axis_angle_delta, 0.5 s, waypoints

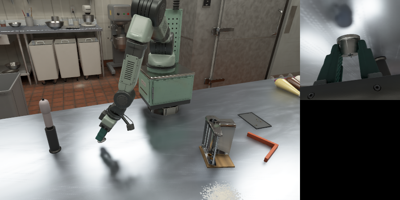R 228 -404 49, -22 -45 -86, 84 -54 8, 29. Camera 975 -466 579, -84 32 -44, 35 94 1

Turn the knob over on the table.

position: 0.0 -0.5 0.9; rotation: 0.67 -0.72 -0.20 21.1; gripper: 0.1
